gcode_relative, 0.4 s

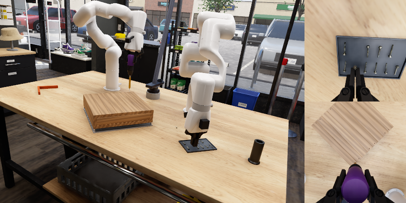R 246 -31 296, 36 7 -93, 19 -98 0, 36. L 471 491 45, 2 -1 -100, -78 63 -2, 2. Camera 1324 738 522, -82 -46 -34, -51 85 9

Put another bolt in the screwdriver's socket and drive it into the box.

T1 G91 G1 X0.2 Y-0.1 Z5.6 A0.0 B0.0 C0.0 S0.9
T2 G91 G1 X-19.4 Y-29.9 Z42.5 A-11.9 B1.1 C5.8 S0.0
